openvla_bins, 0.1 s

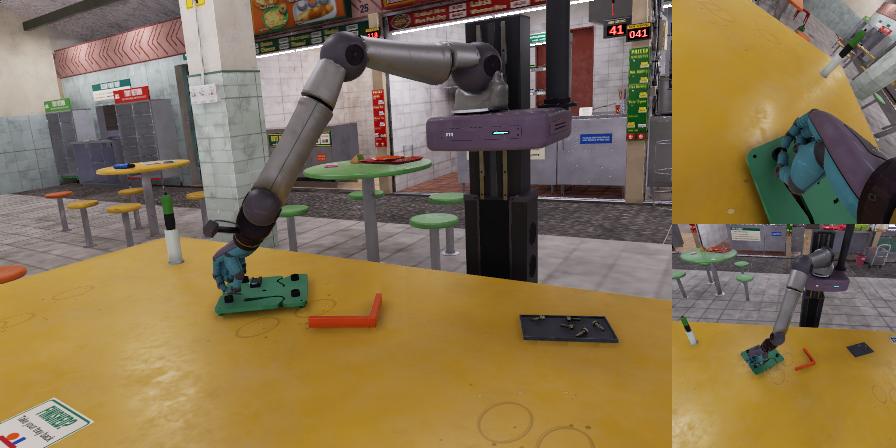R -240 154 1168, -2 98 17, -67 -14 73, 0, tips 17 35 107, 19 55 108, 6 43 71, -10 40 64, -21 40 57. Base. Camera 421, -8 -97 -22

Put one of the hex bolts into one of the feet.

128 129 128 130 128 129 0 128 128 128 128 128 128 128 128 128 128 128 128 128 128 128 128 128 128
